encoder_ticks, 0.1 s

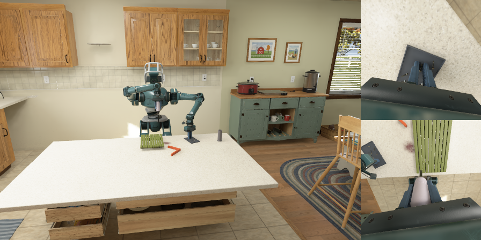R joints 110 10 -84 81 -71 102 -116, 438 15 1076, 1 0 -100, 17 -98 0, 33. L joints 99 50 -125 91 -84 61 65, 481 314 775, 0 0 -100, -46 89 0, 11. Torso joints 331. Base. Camera 2499 -86 1568, -95 14 -29, 15 99 0
3305,2159,1091,2967,1237,3207,728,33,3170,2621,622,3081,1092,2745,2782,11,331,0,0,2048

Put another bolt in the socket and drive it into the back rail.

3306,2158,1091,2966,1238,3208,727,1,3169,2621,622,3081,1091,2743,2783,11,331,0,0,2048
